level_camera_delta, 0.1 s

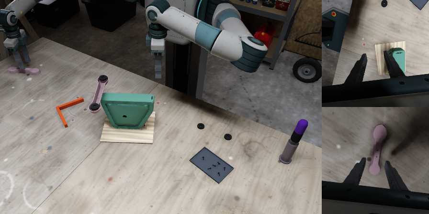R -711 918 1265, 0 100 0, 12 0 99, 56. L -7 728 954, 0 100 0, -3 0 -100, 50. Base. Camera 976, 0 70 72, 100 0 0

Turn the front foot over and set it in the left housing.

R498505501500500501500 L500500500500500500500
